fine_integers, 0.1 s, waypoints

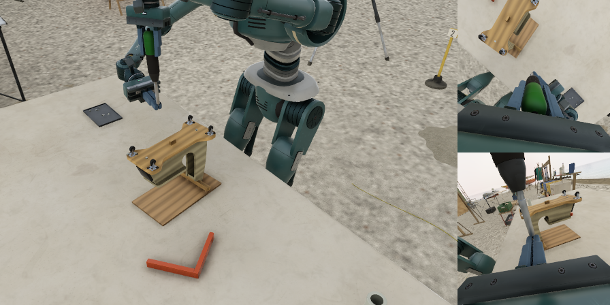R 419 -68 182, 1 98 -21, 100 -1 0, 2. L 422 -56 364, 11 8 -99, 56 -83 -1, 34. Base. Camera 899 927 800, -49 -64 -60, -79 61 0
41850,-6751,18245,-13714,-13622,-11042,163,42227,-5625,36384,-29502,-9097,-1939,3368,0,0,0

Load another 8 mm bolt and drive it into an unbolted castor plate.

41846,-6511,18481,-12481,-12365,-11916,46,42164,-5629,36261,-29515,-9113,-1999,0,-10,49,4
